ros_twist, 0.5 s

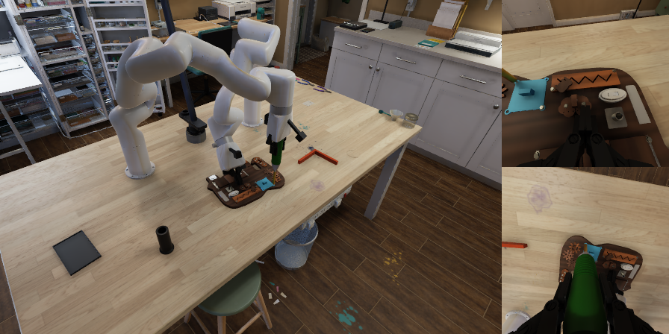R 515 41 210, 1 0 -100, 14 -99 0, 37. L 415 -67 39, 75 -17 -64, -22 -98 0, 0. Camera 1099 -630 826, -57 53 -63, 66 75 2

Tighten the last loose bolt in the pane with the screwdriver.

right_twist: {linear: {x: 0.000, y: -0.001, z: -0.007}, angular: {x: 0.00, y: 0.00, z: 0.00}}
right_gripper: {position: 0.000}
left_twist: {linear: {x: 0.000, y: 0.000, z: 0.000}, angular: {x: 0.00, y: 0.00, z: 0.00}}
left_gripper: {position: 0.000}
